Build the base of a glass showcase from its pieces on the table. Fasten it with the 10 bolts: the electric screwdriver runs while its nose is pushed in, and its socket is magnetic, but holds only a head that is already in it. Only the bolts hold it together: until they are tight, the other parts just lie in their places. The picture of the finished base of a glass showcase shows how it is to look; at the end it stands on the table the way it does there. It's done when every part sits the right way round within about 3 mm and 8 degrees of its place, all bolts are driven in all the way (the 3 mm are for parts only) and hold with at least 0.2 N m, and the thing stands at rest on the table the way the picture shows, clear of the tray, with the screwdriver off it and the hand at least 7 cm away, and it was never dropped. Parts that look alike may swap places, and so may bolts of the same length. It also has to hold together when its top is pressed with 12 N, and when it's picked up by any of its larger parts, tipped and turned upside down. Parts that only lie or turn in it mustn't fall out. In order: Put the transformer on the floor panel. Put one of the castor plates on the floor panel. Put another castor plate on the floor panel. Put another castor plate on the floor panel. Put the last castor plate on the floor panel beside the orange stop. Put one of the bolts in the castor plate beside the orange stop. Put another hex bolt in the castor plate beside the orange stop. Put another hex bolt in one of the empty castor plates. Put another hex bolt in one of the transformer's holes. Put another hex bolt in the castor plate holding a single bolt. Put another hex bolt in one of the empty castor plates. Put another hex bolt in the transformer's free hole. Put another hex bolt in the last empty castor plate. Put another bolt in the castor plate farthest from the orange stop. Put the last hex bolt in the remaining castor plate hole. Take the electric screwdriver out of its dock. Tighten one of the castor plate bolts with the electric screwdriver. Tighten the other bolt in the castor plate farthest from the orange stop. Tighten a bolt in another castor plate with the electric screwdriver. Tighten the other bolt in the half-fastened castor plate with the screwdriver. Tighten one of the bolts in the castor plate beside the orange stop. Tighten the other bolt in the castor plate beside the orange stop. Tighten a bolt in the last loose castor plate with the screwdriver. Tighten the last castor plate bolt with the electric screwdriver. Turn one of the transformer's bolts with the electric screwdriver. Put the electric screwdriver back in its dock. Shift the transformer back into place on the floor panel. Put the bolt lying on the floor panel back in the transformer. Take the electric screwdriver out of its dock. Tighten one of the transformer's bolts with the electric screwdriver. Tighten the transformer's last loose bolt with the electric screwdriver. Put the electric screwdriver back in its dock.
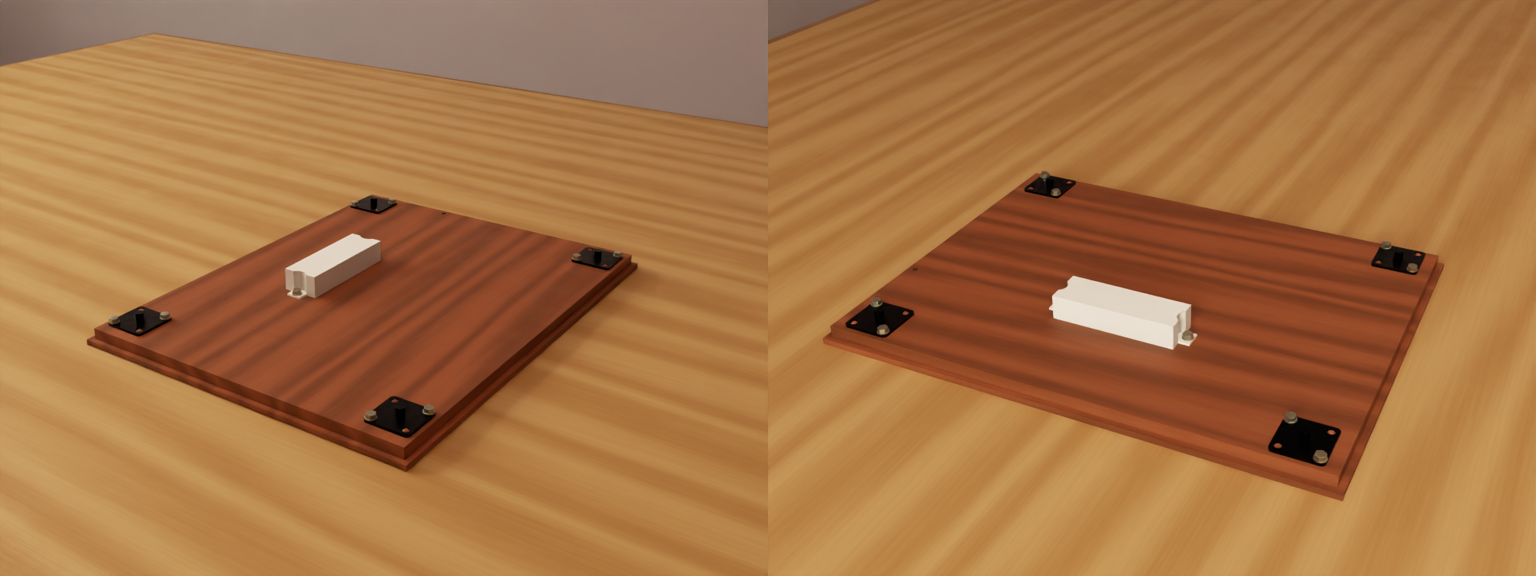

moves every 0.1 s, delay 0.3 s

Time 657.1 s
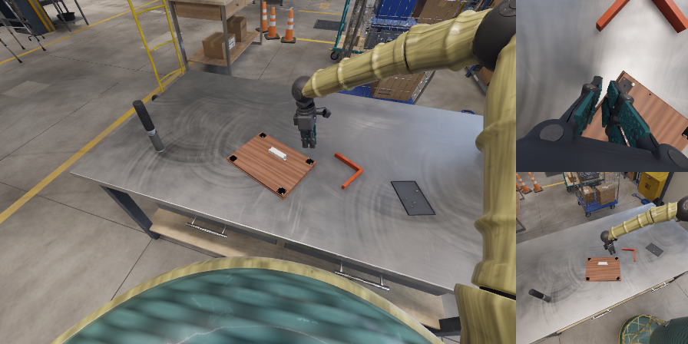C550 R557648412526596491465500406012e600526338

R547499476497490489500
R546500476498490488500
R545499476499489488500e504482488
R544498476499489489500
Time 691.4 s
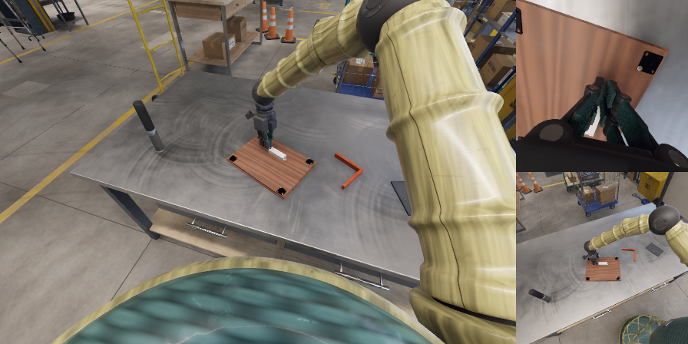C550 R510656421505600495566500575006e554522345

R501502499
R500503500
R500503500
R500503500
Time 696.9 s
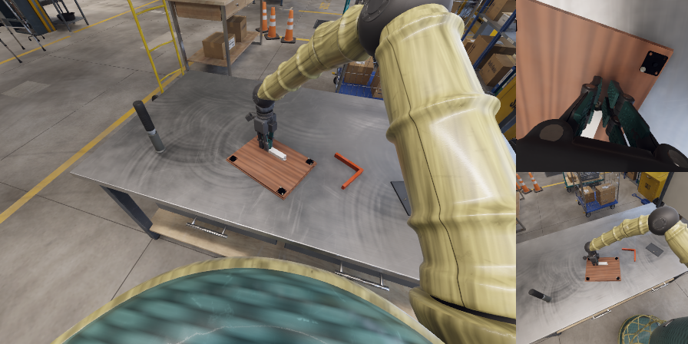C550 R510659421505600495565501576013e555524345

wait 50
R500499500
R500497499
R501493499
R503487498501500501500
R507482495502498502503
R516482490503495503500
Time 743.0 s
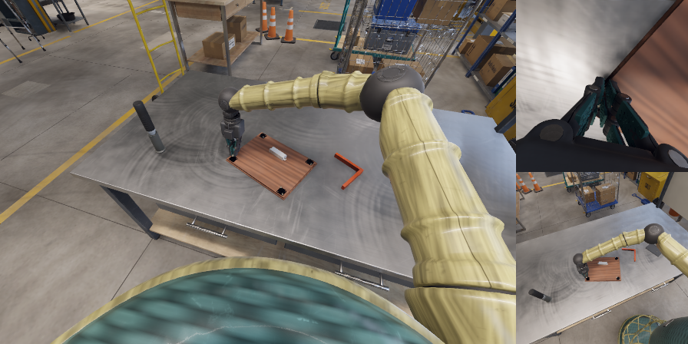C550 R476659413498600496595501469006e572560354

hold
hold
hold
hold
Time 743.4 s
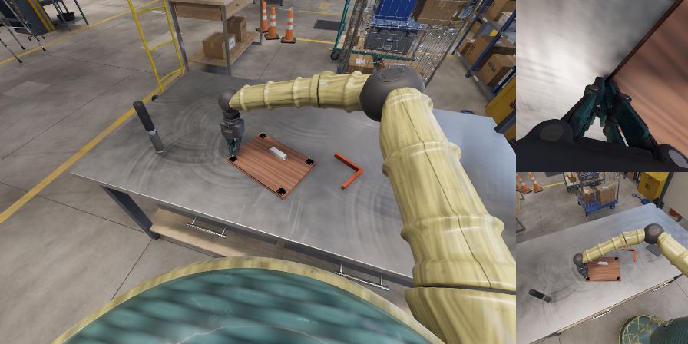C550 R476659413498600496595501469006e572560354

hold
hold
hold
R500500499499500500514
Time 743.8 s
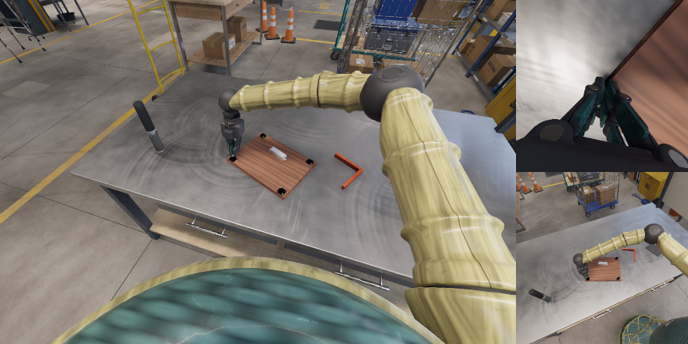C550 R476659413498600496595501469006e572560354

R500500499499500500507
hold
hold
hold
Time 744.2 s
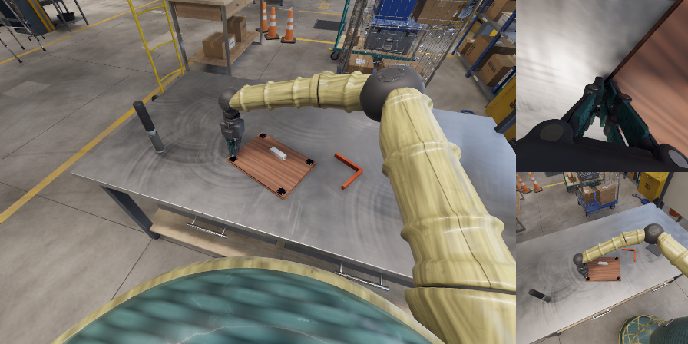C550 R476659413498600496595501469015e572560354

hold
hold
hold
hold
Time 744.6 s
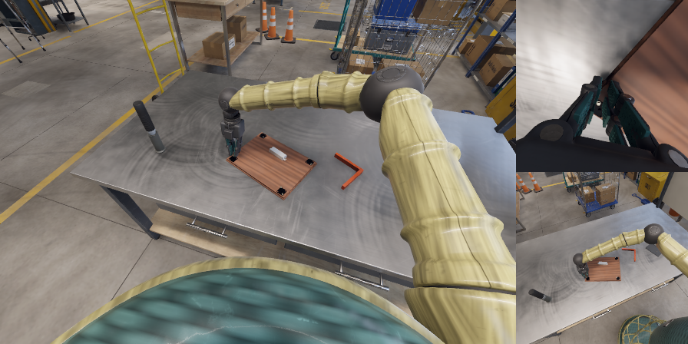C550 R476659413498600495595501469013e572561354

hold
hold
hold
hold
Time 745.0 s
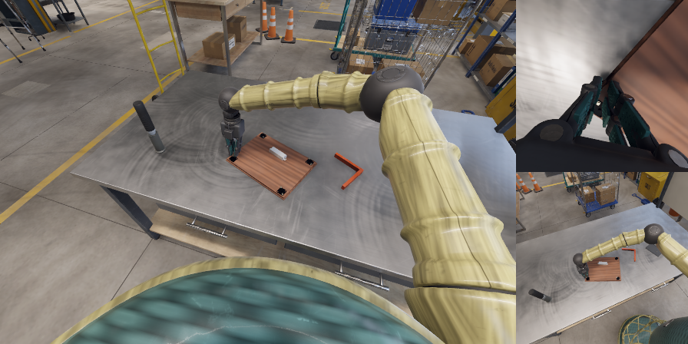C550 R476659413498600495595500469013e572561354

hold
hold
hold
hold
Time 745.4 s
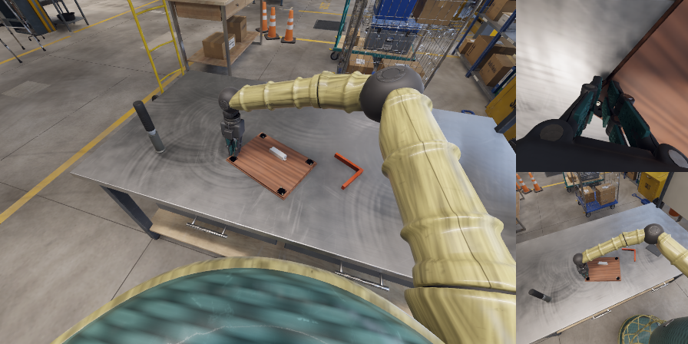C550 R476659413498600495595500469013e572561354

hold
hold
hold
hold
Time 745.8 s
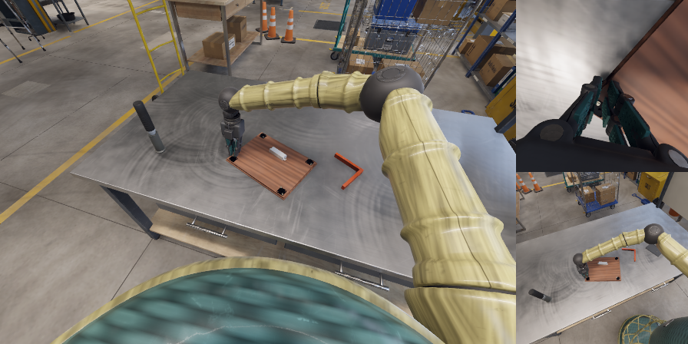C550 R476659413498600495595500469013e572561354

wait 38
R499499500
R499496500
R501491499501499500500
R504484498502499500503
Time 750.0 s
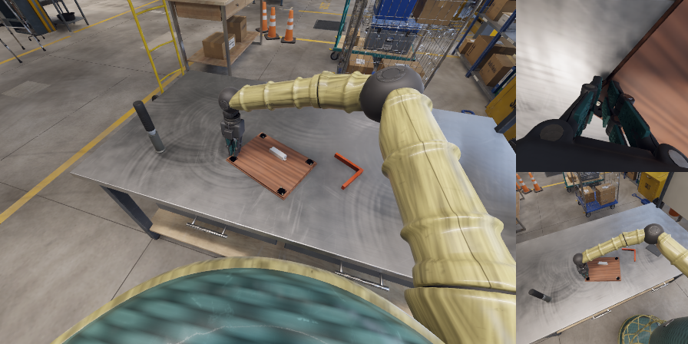C550 R476659413498600495595500469013e572561354

R511481496504499499500
R520484492506498499495
R531489487509497499500
R540493484512495499500
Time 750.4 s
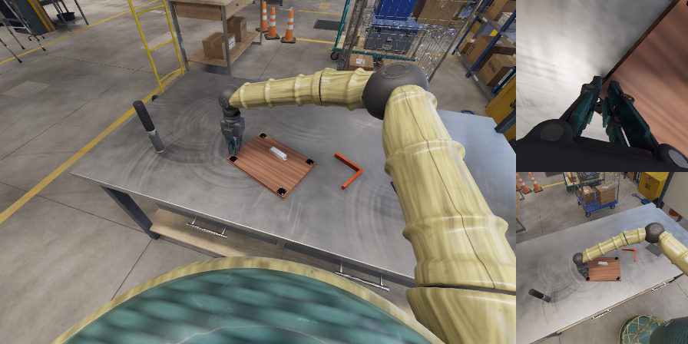C550 R477655413498600497595501470017e574558353

R545496482514495499500
R548497481515495499500
R549497482515495500500
R550497482515495502500e553485473
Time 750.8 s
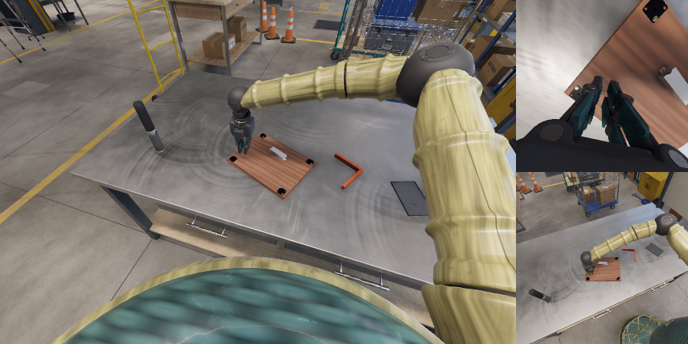C550 R489650408500599511597503475012e587547349

R550497482515494502500
R551497481514494503500e558497467
R550498481514495503500
R551499481514495504500e563513460
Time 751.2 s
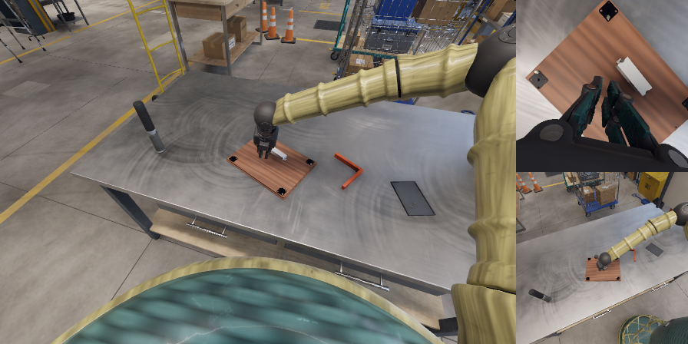C550 R510649400497594533598509484012e609537339

R550500481513494504500
R550500481513493504500e563524448
R548501481513492503500
R547500481512492503500e555528440
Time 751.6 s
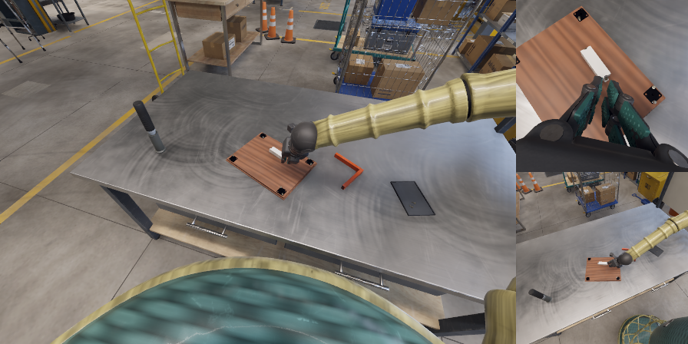C550 R533648392489584552599516495012e636539323

R547499481511492502500
R548499480511491501500e545525430
R548500479511490500500
R547499480511490499500
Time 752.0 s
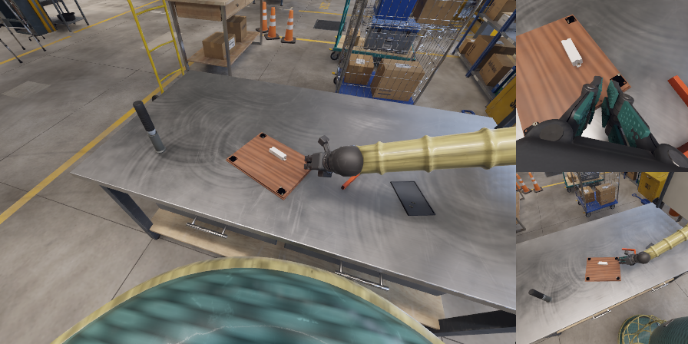C550 R554648384478572566597521510012e661549299

R547498481511490498500
R548500483510490498500e521518428
R550500483510489498500
R550500483509489498500
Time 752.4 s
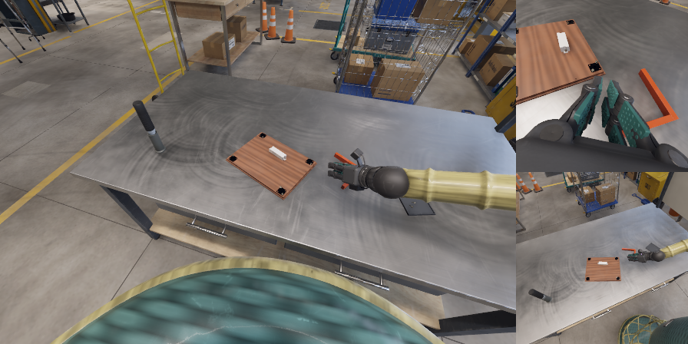C550 R574647375468561573595518527012e679558268

R543499485508490499500
R530500489505493499500
R522501492503495499500
R520501493502495499500
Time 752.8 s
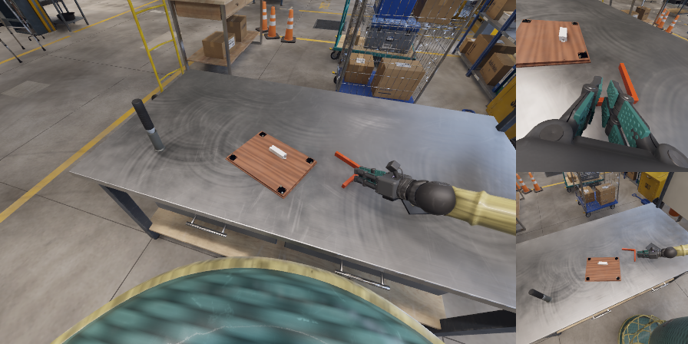C550 R596645367457550575589510544012e686563238

R519500493503494499500
R520500493503494499500e499489492
R523501493502494499500
R525499493502493499500
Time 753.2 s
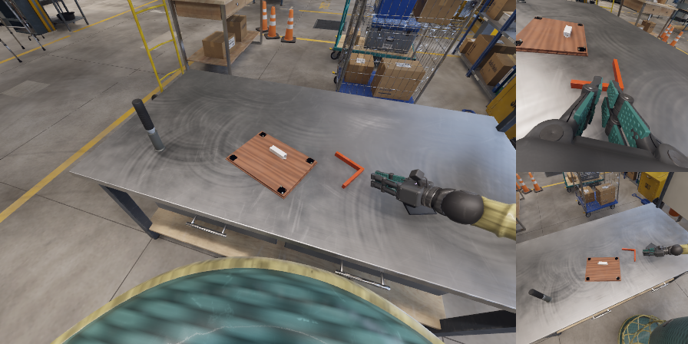C550 R607646362450546574585506553012e686562227

R525500491502492499500
R532500490501490498500
R542501487500487497500
R545503486499486497500
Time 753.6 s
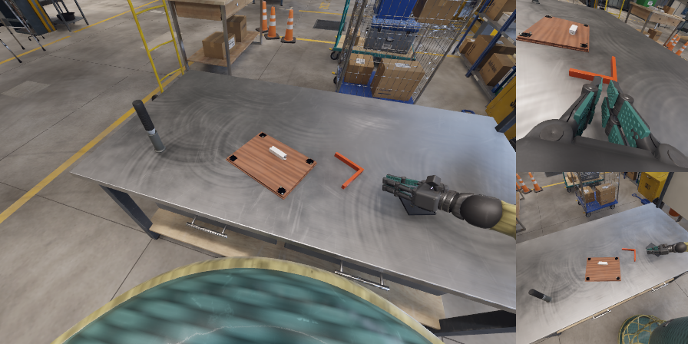C550 R617647359444543571579503561012e686558223

R542507487497486497500
R533512491497489497500
R522514494497492497500
R512512496e500498512
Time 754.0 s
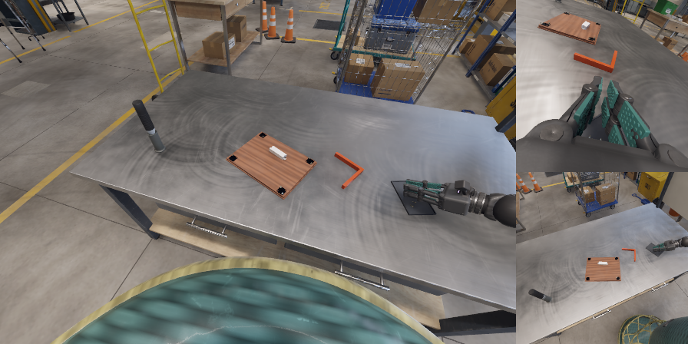C550 R634647353434544560567500574012e685549223

R505507498499498499500
hold
R500500500
hold
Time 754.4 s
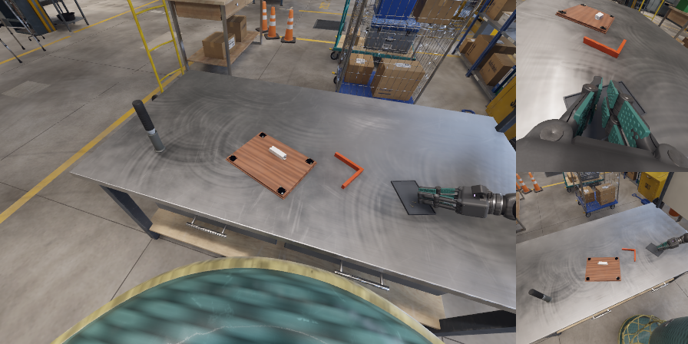C550 R645653350428549550558500582012e684547229

hold
hold
R499500500
hold
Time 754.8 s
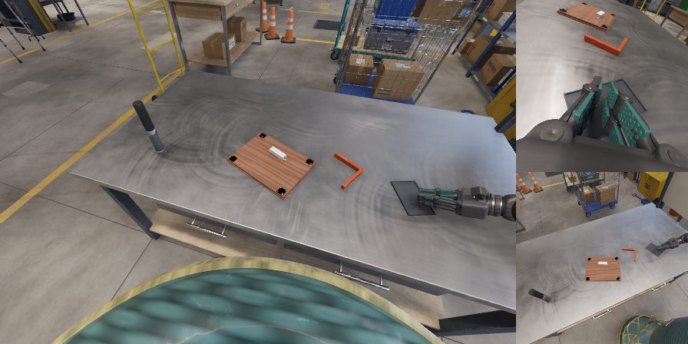C550 R645654350428549550557500582012e684547230

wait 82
R499500500
R498501500
R496503501
R496504502
R497505502
R498505501500501499500
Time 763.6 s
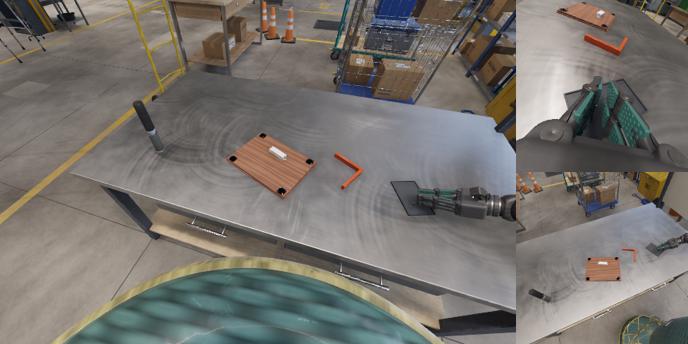C550 R645655350428549549557500582012e684548230

R499505500
R499503500
R499502500
hold
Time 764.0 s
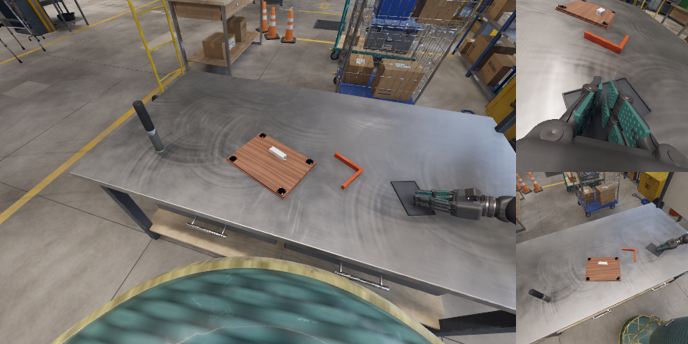C550 R644657351429550550558500582012e684549231

hold
hold
hold
hold
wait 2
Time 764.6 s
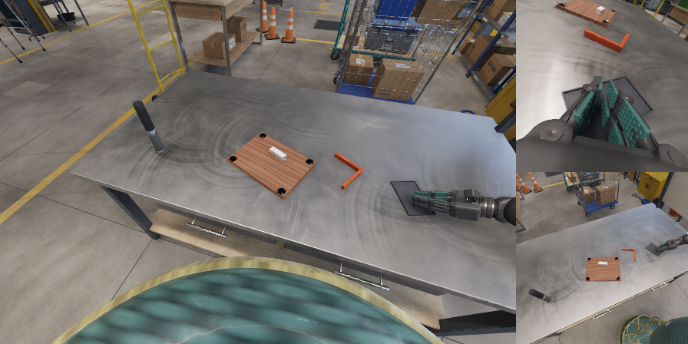C550 R644658351429550550558500582012e685550231

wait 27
R499500500500500500488
hold
hold
hold
hold
hold
hold
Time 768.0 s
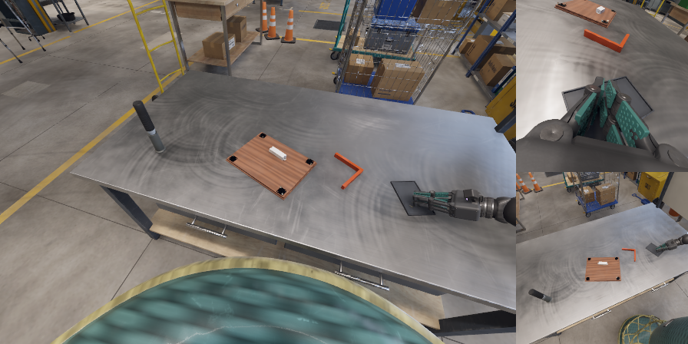C550 R644658351429550550558500582006e685550231

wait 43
R499499500
hold
hold
hold
hold
hold
hold
hold
hold
hold
hold
hold
hold
hold
hold
hold
hold
hold
hold
hold
R500497500
R500494500
R499487500
R497481500
R492478502499503499500
R485478504498508498500
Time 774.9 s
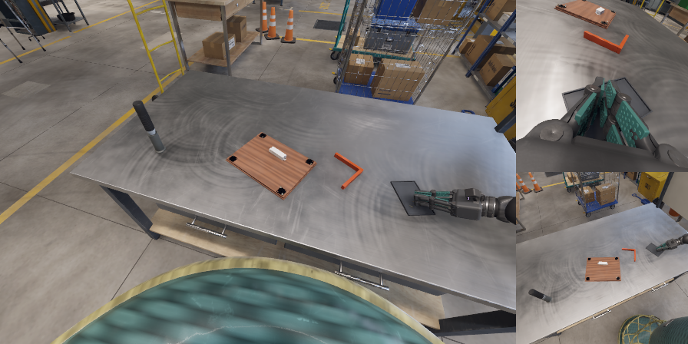C550 R644656351429550550558500582006e684549231

R474484508497514496500
R464492510496520496500
R458497511495524495500
R457498510494526495500
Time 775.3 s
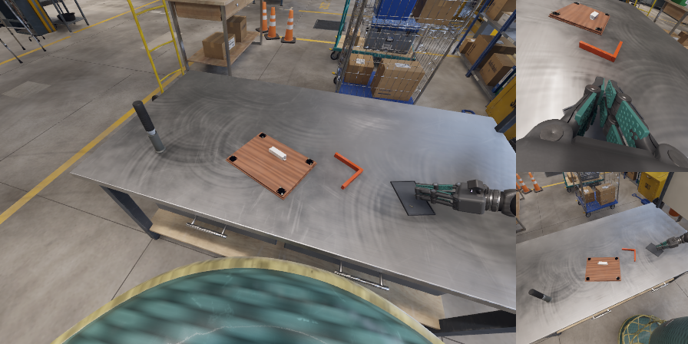C550 R639647352435552555564500576006e682542228

R460499510493525496500
R463500510493522497500
R465501510494521497500
R466500510494521498500e493496545
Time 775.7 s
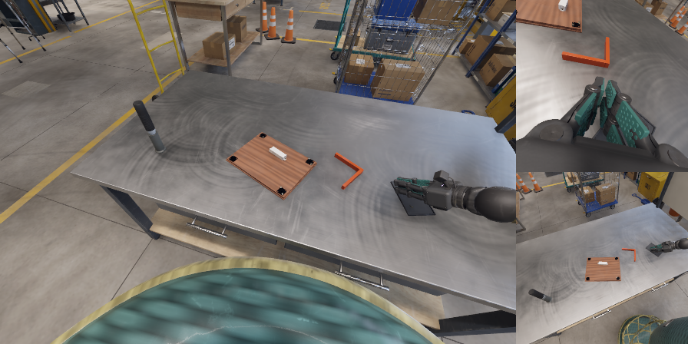C550 R622646357460561569587500550006e681536229

R466498511494521499500e483480561
R464498513494521499500
R461499513493522499500
R460500512492524500500
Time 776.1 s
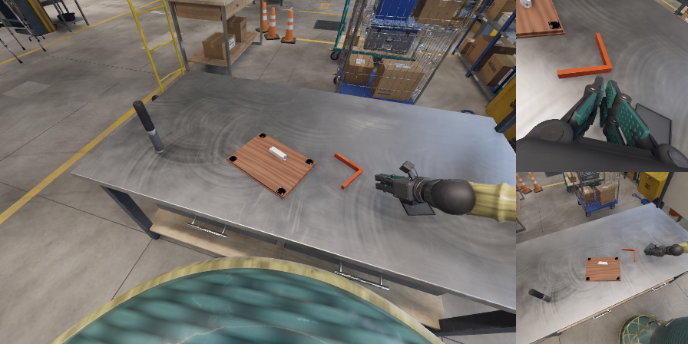C550 R608646361485569571598501520006e679535244

R459500513492525501500
R458500515493526502500e448485575
R457500514492526502500
R455499513492528503500e444491561
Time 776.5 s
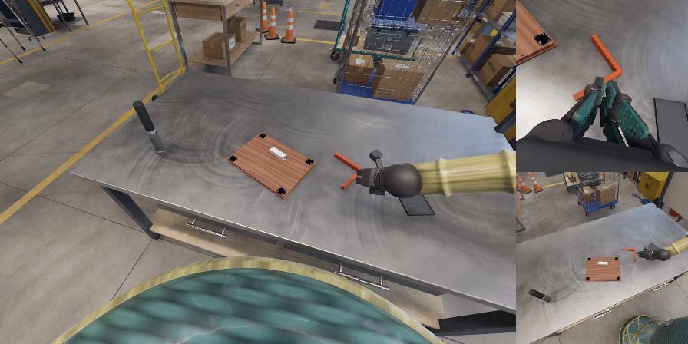C550 R592646367509577564599500485006e666525276

R454498513492529505500
R454499514493529506500
R454500515493529507500
R455501515494530507500e461512536
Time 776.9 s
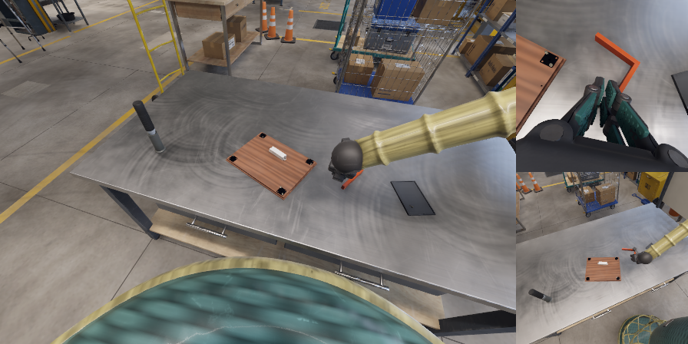C550 R573645373529584546585500447006e642518306

R456501514495530508500
R457501513496529508500
R456500512497529509500
R455500512498529509500
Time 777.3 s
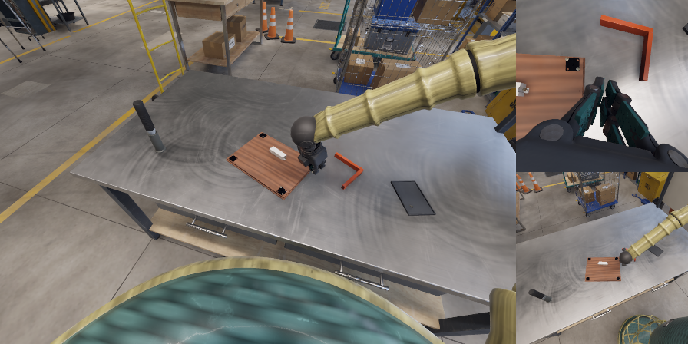C550 R553646379536590522552500415006e622521324

R455500512499529510500
R455501511500529510500
R455502510501529510500
R455502510503530509500
